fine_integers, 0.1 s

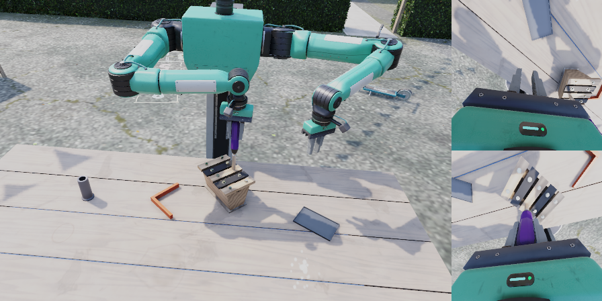R 469 86 1042, 0 1 -100, -9 -100 -1, 29. L 481 372 1012, -1 0 -100, 50 -86 0, 22. Base. Camera 1412 95 1659, -81 -4 -59, -7 100 4
46909,8615,104211,-31274,1366,78,2905,48053,37245,101229,30316,8172,-130,2237,0,0,0

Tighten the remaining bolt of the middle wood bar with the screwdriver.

46969,8533,103770,-31331,1395,-8,44,48061,37232,101255,30326,8179,-127,2289,2,1,1
